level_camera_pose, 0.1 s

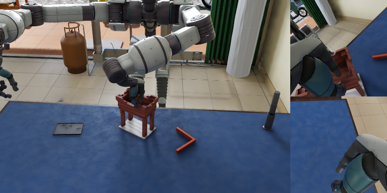R -599 719 1130, 42 88 21, -59 44 -68, 8, tips 22 38 153, 23 79 155, 9 55 93. L -33 821 1194, 11 99 -5, -47 0 -88, 7, tips 22 -38 153, 24 -78 155, 9 -53 91. Base. Camera 1803, 0 55 83, 100 0 0
R350680533542588521441544432008t500500500i500500500m500500500 L492705549511599495453500412007t500500500i500500500m500500500 B500500500

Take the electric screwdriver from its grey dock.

Ri500500499m500500499 L488702549511599495453500412007i500499499m500499502
